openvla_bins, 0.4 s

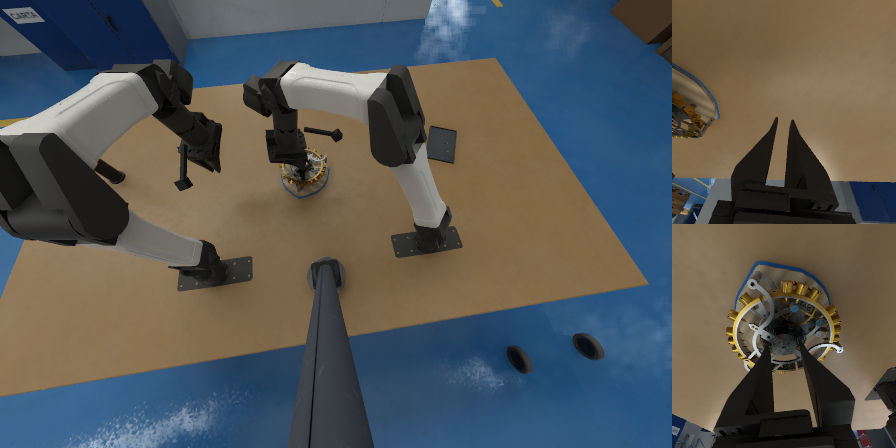R -102 -188 673, -17 41 90, 23 90 -37, 38. L -334 -151 617, 3 19 98, -99 -12 6, 17. Camera 621, 0 -39 -92

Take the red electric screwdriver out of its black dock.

128 126 124 128 128 128 128 128 128 128 128 128 128 57
